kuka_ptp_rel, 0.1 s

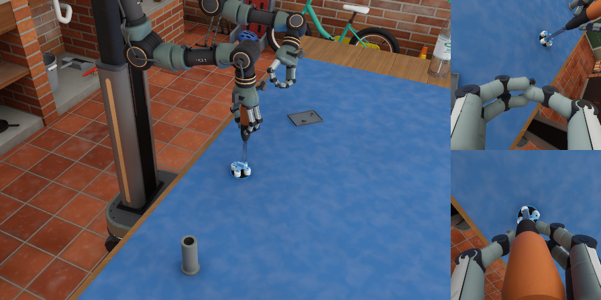R joints 3 -3 99 -3 -100 30, 443 -225 164, 4 -1 -100, 86 -50 3, 21, tips 0 -19 145, 12 20 146, -12 18 146. L joints 13 -3 74 43 -90 45, 475 51 163, -5 -72 -70, -68 -49 55, 0, tips 0 6 129, 12 -4 130, -12 -3 130. Torso joints 889. Base. Camera 752 -1279 924, -26 75 -61, 94 34 1

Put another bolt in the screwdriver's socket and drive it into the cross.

R: GRIP(6.4)
L: GRIP(0.3)
